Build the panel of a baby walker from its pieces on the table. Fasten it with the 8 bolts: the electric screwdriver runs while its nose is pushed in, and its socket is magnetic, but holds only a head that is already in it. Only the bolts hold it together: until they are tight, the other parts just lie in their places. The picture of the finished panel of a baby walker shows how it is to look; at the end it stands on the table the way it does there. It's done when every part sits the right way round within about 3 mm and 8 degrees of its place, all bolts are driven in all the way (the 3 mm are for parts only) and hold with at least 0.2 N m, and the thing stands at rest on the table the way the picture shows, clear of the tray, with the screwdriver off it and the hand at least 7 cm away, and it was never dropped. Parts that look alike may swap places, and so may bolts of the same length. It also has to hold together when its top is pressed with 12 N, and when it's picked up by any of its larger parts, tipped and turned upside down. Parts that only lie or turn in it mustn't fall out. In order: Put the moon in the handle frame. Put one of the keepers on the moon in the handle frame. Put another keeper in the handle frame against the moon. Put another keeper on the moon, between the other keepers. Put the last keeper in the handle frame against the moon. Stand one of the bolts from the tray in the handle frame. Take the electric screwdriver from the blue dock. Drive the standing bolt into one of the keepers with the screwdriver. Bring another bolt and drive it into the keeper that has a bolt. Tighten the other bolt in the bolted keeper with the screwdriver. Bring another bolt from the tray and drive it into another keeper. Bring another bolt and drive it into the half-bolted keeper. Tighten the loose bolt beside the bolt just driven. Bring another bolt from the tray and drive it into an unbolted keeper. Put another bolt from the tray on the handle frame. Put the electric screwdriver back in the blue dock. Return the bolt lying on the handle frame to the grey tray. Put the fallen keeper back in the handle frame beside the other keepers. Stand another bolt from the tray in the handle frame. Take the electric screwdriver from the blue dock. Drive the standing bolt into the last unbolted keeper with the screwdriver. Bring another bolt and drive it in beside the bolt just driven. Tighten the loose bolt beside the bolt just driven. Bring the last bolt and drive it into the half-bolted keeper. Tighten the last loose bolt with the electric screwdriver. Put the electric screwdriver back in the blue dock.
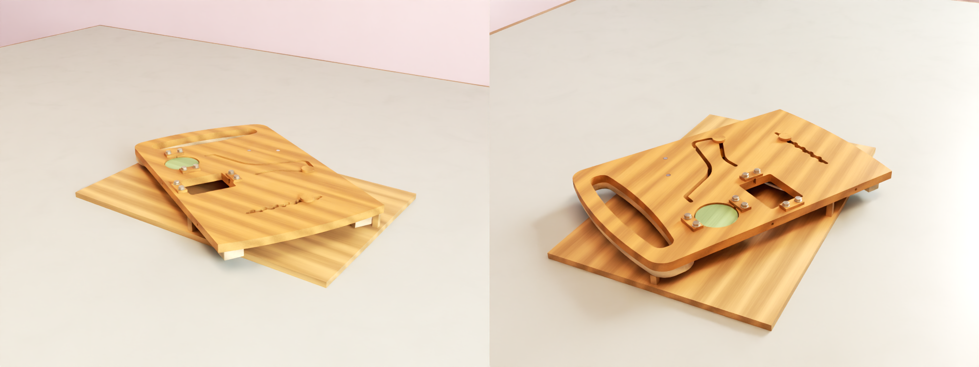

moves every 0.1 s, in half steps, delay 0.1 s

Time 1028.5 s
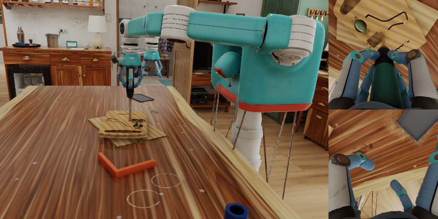C517 R481556586500600500585500553040t500473611i597500608m500527611r408500612e530502639 L464553507499600500401499485024t500519622i517500622m500481623r479500623e505494447

Lt499473483i465502473m495538471r540501469
Lt499473482i465502472m495538470r540501469
Lt499473482i465502472m495538470r540501469
L500506500t499473482i465502472m495538470r540501469
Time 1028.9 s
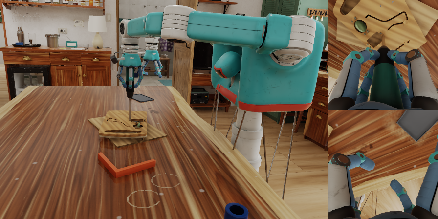C517 R481556586500600500585500553040t500473611i597500608m500527611r408500612e530502639 L464553507499600500401499485024t500519622i517500622m500481623r479500623e505494447

Lt499473483i465502473m495538471r540501470
Lt499473482i465502472m495538470r540501469
Lt499473482i465502472m495538470r540501469
Lt499473482i465502472m495538470r540501469
